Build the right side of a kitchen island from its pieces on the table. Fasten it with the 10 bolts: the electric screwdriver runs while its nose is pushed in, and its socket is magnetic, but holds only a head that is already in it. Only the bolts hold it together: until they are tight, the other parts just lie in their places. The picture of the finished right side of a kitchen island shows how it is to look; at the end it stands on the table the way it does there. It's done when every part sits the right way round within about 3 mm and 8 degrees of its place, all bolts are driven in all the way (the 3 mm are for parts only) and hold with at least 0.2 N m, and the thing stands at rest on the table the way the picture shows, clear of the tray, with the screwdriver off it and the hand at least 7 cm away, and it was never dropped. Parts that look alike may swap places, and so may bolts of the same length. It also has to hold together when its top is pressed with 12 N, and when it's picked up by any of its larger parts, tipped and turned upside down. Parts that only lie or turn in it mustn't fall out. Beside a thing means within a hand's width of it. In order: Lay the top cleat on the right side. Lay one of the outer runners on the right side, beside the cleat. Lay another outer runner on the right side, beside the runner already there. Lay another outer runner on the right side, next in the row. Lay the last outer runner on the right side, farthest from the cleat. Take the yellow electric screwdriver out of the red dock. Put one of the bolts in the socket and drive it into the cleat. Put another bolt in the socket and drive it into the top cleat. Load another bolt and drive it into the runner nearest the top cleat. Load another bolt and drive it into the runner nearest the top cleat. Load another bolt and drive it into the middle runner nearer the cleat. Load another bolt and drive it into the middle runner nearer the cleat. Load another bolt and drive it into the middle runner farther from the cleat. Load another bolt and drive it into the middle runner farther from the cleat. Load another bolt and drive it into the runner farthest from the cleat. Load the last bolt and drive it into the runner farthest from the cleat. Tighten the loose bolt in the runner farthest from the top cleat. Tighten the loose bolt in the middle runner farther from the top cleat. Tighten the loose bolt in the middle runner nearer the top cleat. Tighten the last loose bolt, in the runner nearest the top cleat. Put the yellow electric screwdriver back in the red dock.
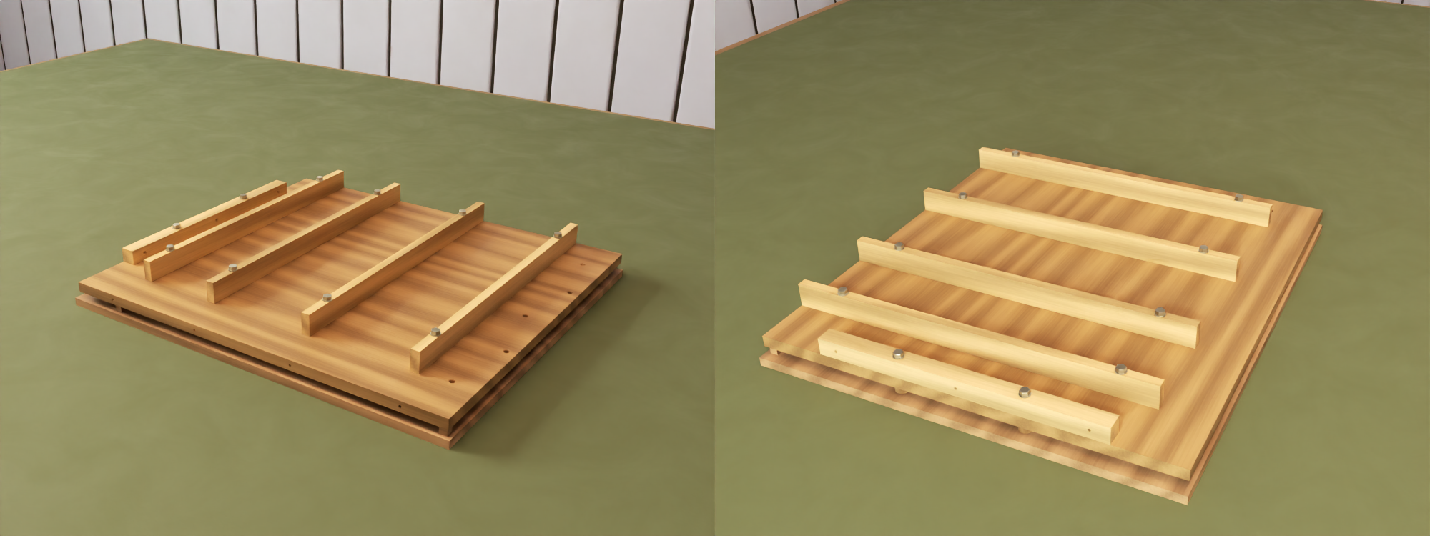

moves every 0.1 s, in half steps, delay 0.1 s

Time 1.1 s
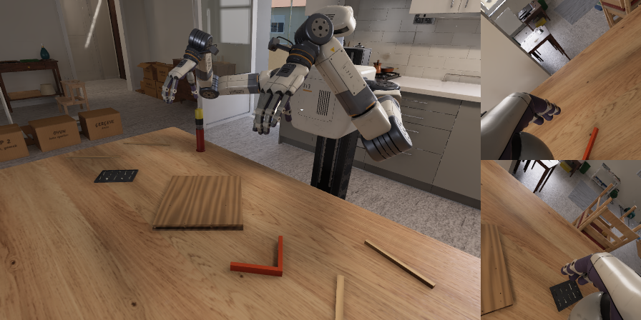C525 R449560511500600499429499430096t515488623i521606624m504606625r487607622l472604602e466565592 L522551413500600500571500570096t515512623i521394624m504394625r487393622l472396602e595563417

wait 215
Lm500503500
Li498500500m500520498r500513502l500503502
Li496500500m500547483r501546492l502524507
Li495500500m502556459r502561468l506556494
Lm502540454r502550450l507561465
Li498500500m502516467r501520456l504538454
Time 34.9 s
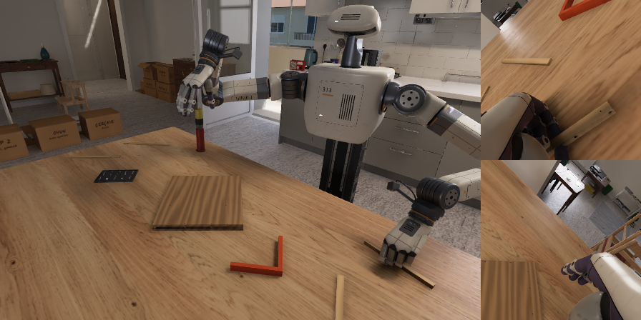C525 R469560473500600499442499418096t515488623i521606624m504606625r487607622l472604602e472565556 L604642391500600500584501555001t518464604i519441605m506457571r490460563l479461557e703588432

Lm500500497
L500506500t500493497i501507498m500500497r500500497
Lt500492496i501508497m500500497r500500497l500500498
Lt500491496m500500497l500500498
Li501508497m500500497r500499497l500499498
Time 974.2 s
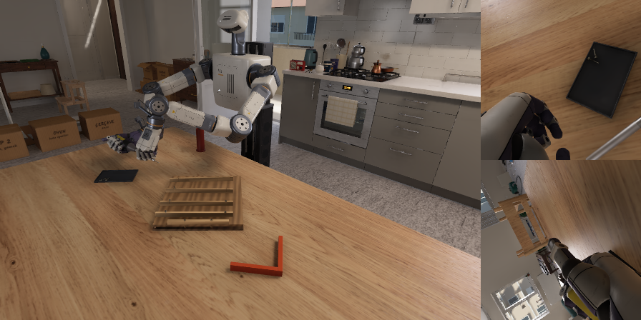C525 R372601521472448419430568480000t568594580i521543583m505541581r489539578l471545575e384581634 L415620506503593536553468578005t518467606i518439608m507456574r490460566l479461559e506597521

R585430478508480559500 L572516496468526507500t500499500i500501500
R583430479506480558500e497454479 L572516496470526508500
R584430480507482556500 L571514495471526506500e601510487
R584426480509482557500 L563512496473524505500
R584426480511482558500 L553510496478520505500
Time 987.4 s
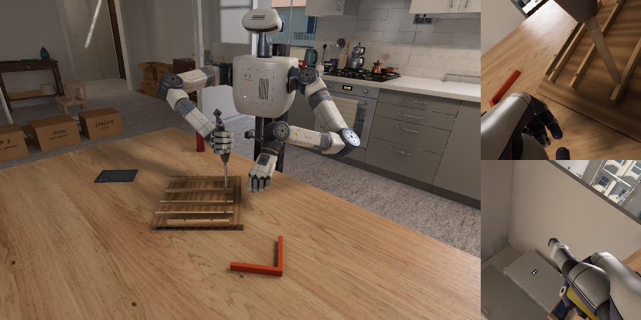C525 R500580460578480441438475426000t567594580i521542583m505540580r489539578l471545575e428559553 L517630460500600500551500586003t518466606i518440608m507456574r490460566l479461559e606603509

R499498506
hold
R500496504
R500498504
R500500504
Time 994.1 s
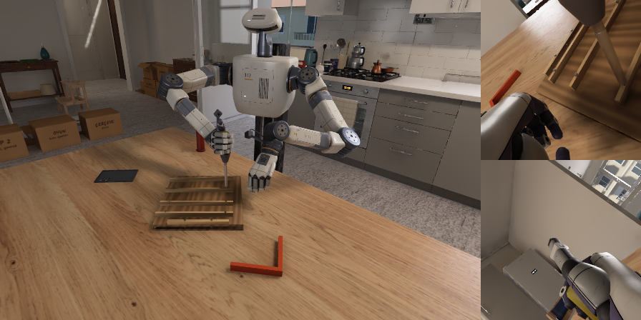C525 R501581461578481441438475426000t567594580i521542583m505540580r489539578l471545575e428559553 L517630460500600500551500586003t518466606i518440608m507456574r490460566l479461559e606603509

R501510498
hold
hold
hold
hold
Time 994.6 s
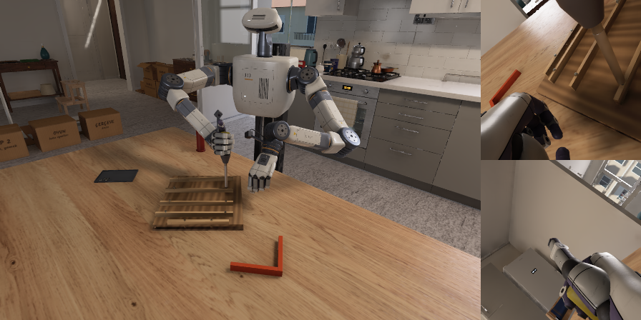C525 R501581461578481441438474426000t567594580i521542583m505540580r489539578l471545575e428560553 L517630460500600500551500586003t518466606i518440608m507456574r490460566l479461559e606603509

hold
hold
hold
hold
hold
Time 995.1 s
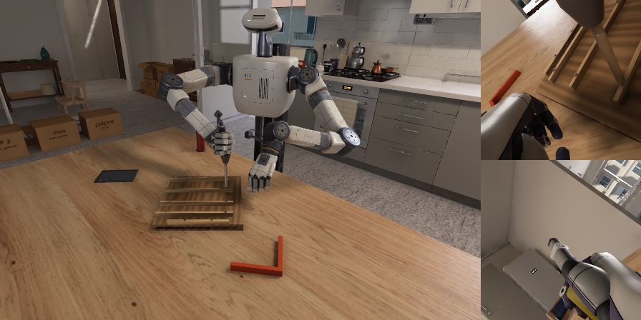C525 R501581461578481441438474426000t567594580i521542583m505540580r489539578l471545575e428560553 L517630460500600500551500586003t518466606i518440608m507456574r490460566l479461559e606603509

hold
R500508500
hold
R500508500
R500508500
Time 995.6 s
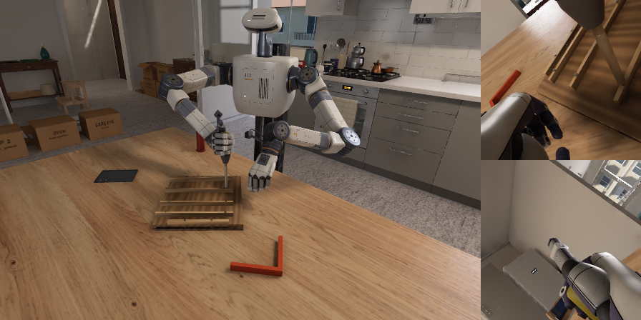C525 R501581461578481441438474426000t567594580i521542583m505540580r489539578l471545575e428560553 L517630460500600500551500586003t518466606i518440608m507456574r490460566l479461559e606603509

hold
hold
hold
hold
hold
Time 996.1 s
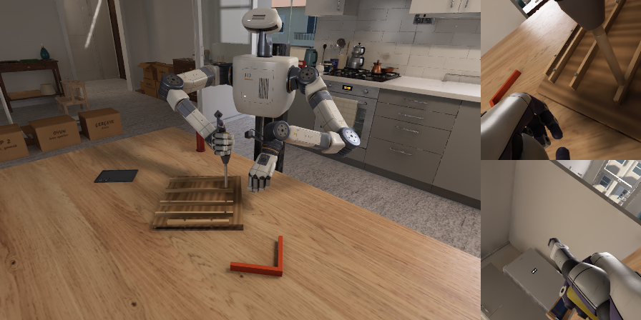C525 R501582461578481441438474426000t567594580i521542583m505540580r489539578l471545575e428560553 L517630460500600500551500586003t518466606i518440608m507456574r490460566l479461559e606603509

hold
hold
hold
hold
hold
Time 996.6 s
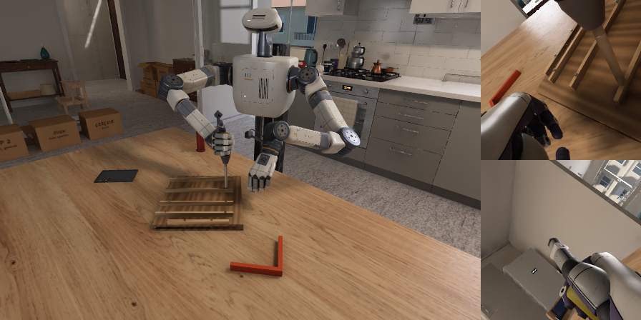C525 R501582461578481441438474426000t567594580i521542583m505540580r489539578l471545575e428560553 L517630460500600500551500586003t518466606i518440608m507456574r490460566l479461559e606603509

hold
hold
hold
hold
hold
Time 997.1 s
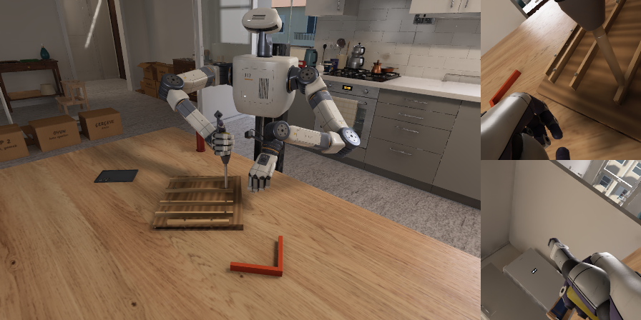C525 R501582461578481441438474426000t567594580i521542583m505540580r489539578l471545575e428560553 L517630460500600500551500586003t518466606i518440608m507456574r490460566l479461559e606603509

hold
hold
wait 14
R500508500
R500514500
R500516500
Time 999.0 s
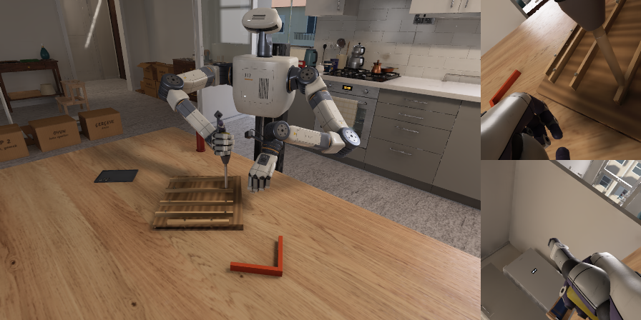C525 R501582461578481441438474426000t567594580i521542583m505540580r489539578l471545575e428560553 L517630460500600500551500586003t518466606i518440608m507456574r490460566l479461559e606603509

hold
hold
hold
hold
hold
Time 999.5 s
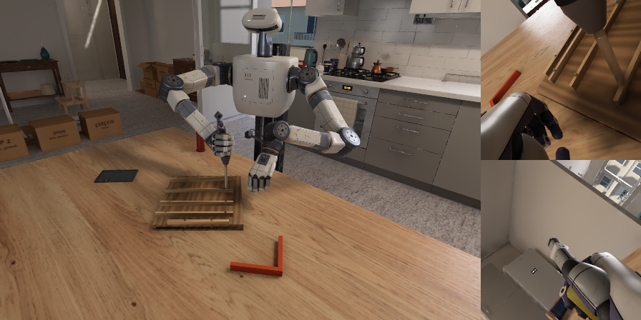C525 R501583461578481441438474426000t567594580i521542583m505540580r489539578l471545575e428561553 L517630460500600500551500586003t518466606i518440608m507456574r490460566l479461559e606603509

hold
hold
hold
hold
hold
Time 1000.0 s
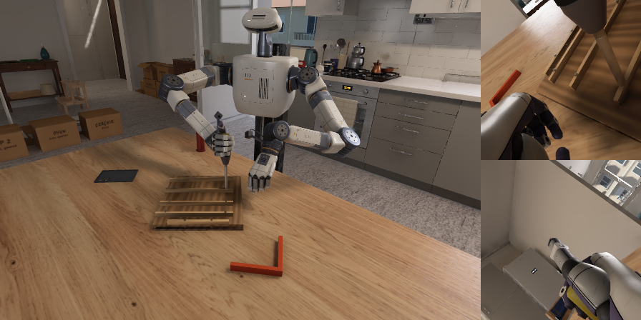C525 R501583461578481441438474426000t567594580i521542583m505540580r489539578l471545575e428561553 L517630460500600500551500586003t518466606i518440608m507456574r490460566l479461559e606603509

R500512500
hold
hold
hold
hold
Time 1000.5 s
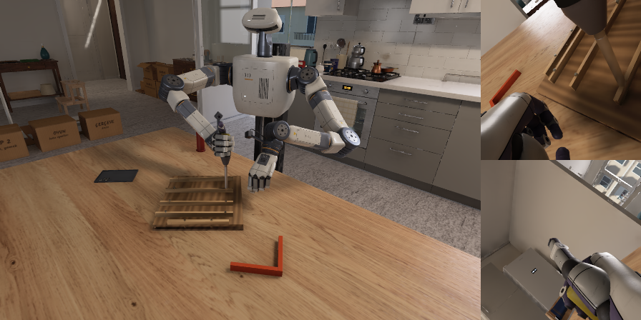C525 R501583461578481441438474426000t567594580i521542583m505540580r489539578l471545575e428561553 L517630460500600500551500586003t518466606i518440608m507456574r490460566l479461559e606603509

hold
hold
hold
hold
hold
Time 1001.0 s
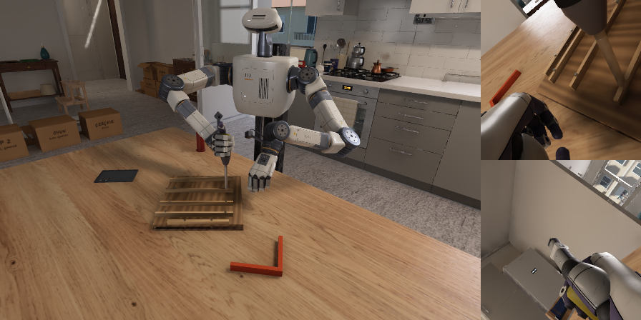C525 R501583461578481441438474426000t567594580i521542583m505540580r489539578l471545575e428561553 L517630460500600500551500586003t518466606i518440608m507456574r490460566l479461559e606603509

hold
hold
hold
hold
Rm500500494r499500494
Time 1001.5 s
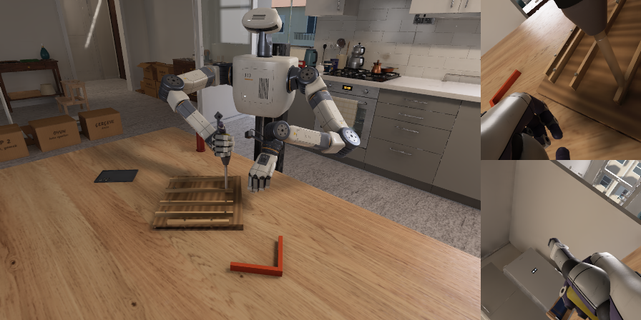C525 R501583461579481441438474426000t567594580i521542583m505540580r489539578l471545576e428561553 L517630460500600500551500586003t518466606i518440608m507456574r490460566l479461559e606603509

hold
hold
Rr500500494
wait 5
R498506499
R496502500
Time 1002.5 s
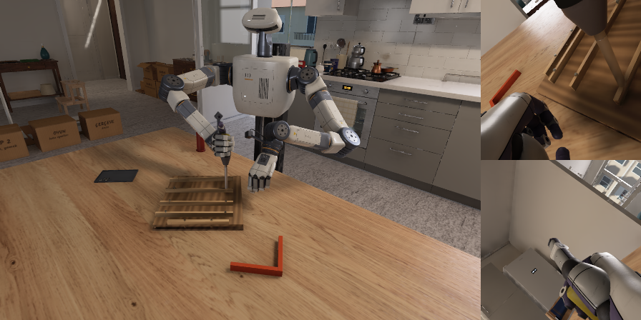C525 R501583461578481441438474426000t567594580i521542583m505540580r489539578l471545576e428561553 L517630460500600500551500586003t518466606i518440608m507456574r490460566l479461559e606603509

R491500500501500494500
R482500501501500489500
R464500501500500480500
R447502500501500470500e483520514
R436506499502500463500
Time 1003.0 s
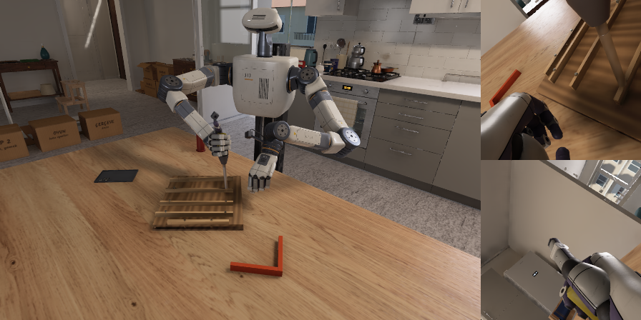C525 R495581461576472441436481426000t567594580i521542583m505540580r489539578l471545576e426562555 L517630460500600500551500586003t518466606i518440608m507456574r490460566l479461559e606603509

R434508500503500460500
R436510499502500461500
R441514499502500463500
R454516499501500470500
R467514500502500477500
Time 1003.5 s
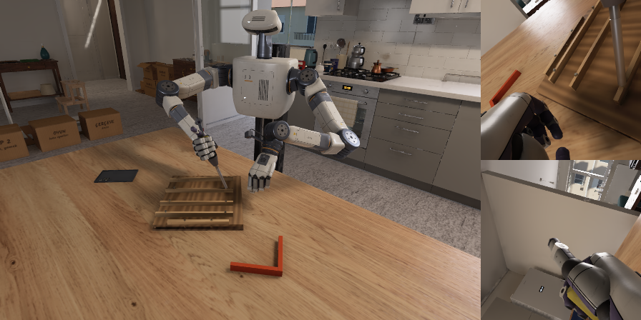C525 R480582461564452441433501426000t567594580i521542583m505540580r489539578l471545576e422569559 L517630460500600500551500586003t518466606i518440608m507456574r490460566l479461559e605604509

R480508500e500508504
R491502500502500492500
R497496501 L500500500
R500494500
R501492498
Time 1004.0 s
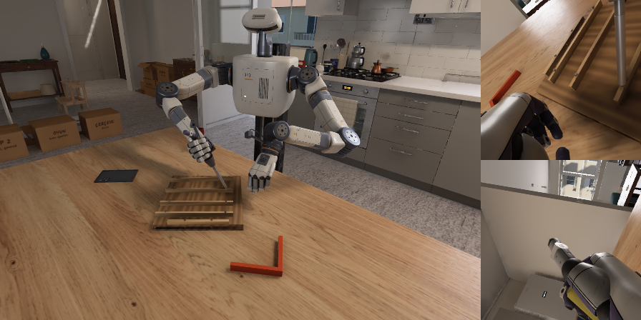C525 R477582460561448441433506426000t567594580i521542583m505540580r489539578l471545576e421570560 L517630460500600500551500586003t518466606i518440608m507456574r490460566l479461559e606603509

hold
hold
hold
R500498500
hold
hold
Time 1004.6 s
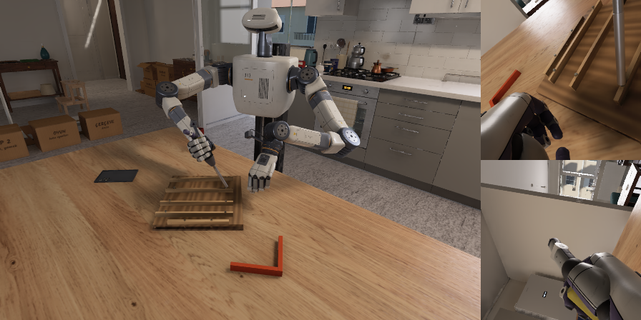C525 R477581460561448441433506426000t567594580i521542583m505540580r489539578l471545576e421569560 L517630460500600500551500586003t518466606i518440608m507456574r490460566l479461559e606603509

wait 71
R500496500 L501498498500496500500
R500482500 L508490493503488499500
R496468500500502500500 L514480484506476496500
R482456501500504500500 L525470474511462496500
R464458501502506501500e478470514 L533466467511452496500
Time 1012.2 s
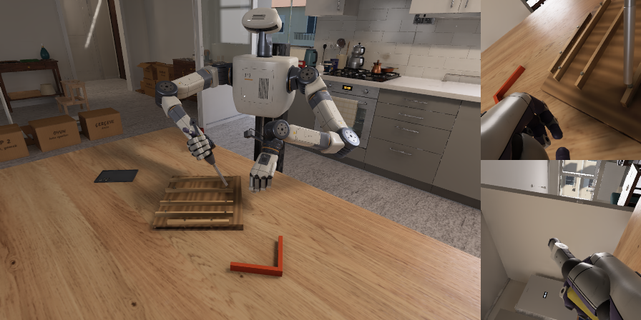C525 R477578460561447440433506426000t567594580i521542583m505540580r489539578l471545576e420567561 L519628458501600503542497591003t518466606i518440608m507456574r490460566l479461559e603602508

R444468503502510501500 L543468460509446495500
R435478507500512500500 L547470456509442495500
R435488507500512500500 L553474456507442494500
R446490508500510500500 L558478456504442495500
R460492506500508500500e486488516 L561484458501444494500
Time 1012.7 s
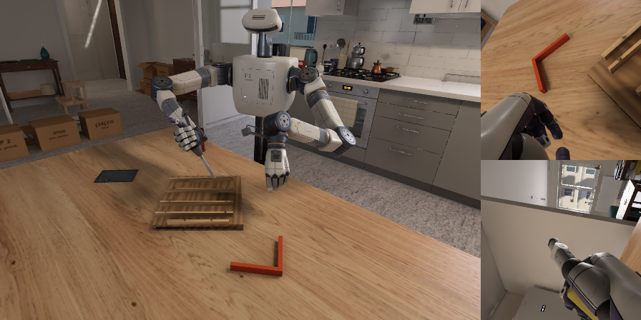C525 R463572461555448435427506432000t567594580i521542583m505540580r489539578l471545576e413563567 L530621448501599511497489599003t518466606i518440608m507456574r490460566l479461559e598599504

R471494504500506500500 L567490456500442496500
R484496501 L572494454495444496500
L577498452493442497500
L580500451491444496500
L582504452491444496500e506492492
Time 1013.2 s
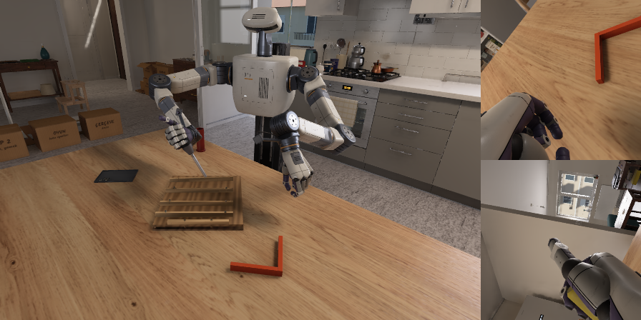C525 R458571462553447434425506435000t567594580i521542583m505540580r489539578l471545576e412562568 L547619437499600508451492587003t518466606i518440608m507456574r490460566l479461559e598596503

L582508452489446495500
L576510456489450495500
R500496500 L559506463491460496500
L540504475495472497500
L518502489
